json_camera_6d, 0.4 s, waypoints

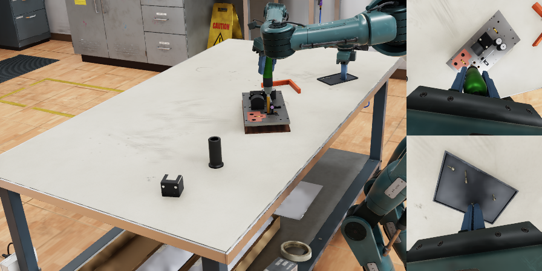R 602 -250 2245, 7 90 42, 42 -41 81, 2. L 218 -230 1810, -6 79 61, 85 -28 45, 34. Base. Camera 776, -7 -90 -42
{"right": {"position": [0.602, -0.250, 2.245], "rotation": [-0.904, -0.124, 0.410, 0.423, -0.410, 0.808], "gripper": 0.002}, "left": {"position": [0.218, -0.230, 1.810], "rotation": [-0.527, -0.543, 0.653, 0.847, -0.282, 0.450], "gripper": 0.034}, "base": [0.000, 0.000, 0.000]}

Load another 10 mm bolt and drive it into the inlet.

{"right": {"position": [0.604, -0.250, 2.247], "rotation": [-0.903, -0.126, 0.411, 0.424, -0.412, 0.807], "gripper": 0.000}, "left": {"position": [0.219, -0.227, 1.811], "rotation": [-0.527, -0.541, 0.655, 0.848, -0.282, 0.449], "gripper": 0.000}, "base": [0.000, 0.000, 0.000]}
